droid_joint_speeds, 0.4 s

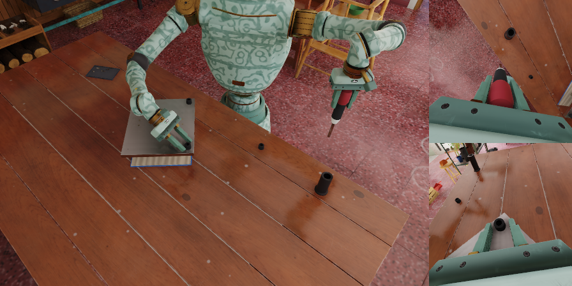R joints 66 35 -55 80 -101 70 -71, 609 -98 109, 17 77 -61, 98 -21 0, 36. L joints 131 68 -100 99 -126 133 -3, 473 400 304, 0 0 -100, 25 -97 0, 37. Torso joints 245. Base. Camera 1325 225 972, -64 -19 -74, -27 96 -1

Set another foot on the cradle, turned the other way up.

[0.06, 0.06, 0.01, 0.10, 0.00, 0.06, 0.07, 0.68, 0.00, 0.01, 0.00, 0.01, 0.00, 0.00, 0.00, 1.00, 0.000, 0.000, 0.000, 0.000]
